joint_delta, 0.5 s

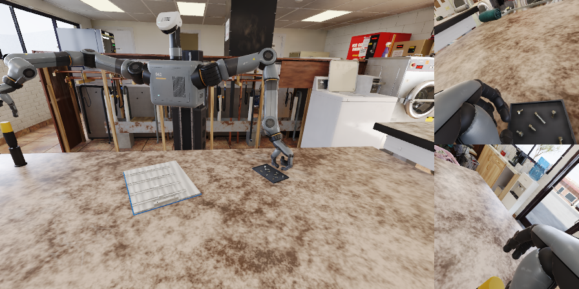R joints 44 104 -52 80 -100 49 -139, 568 -596 1012, 8 -6 -100, 77 -63 10, 79, tips 16 -1 124, 28 94 125, 6 94 125, -13 40 66. L joints 76 128 -148 112 -14 -23 165, 269 611 783, 22 -13 -97, -31 -95 6, 2, tips 17 -33 108, 25 -59 109, 6 -44 75, -13 -41 66. Torso joints 625. Base. Camera 1150 526 1245, -90 -23 -38, -26 97 2

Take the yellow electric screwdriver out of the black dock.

R480491489499494478509492t500504500i500496500m500496500r500500500 L499500501501501499499499i500500500m500500500r500500500 B500500500
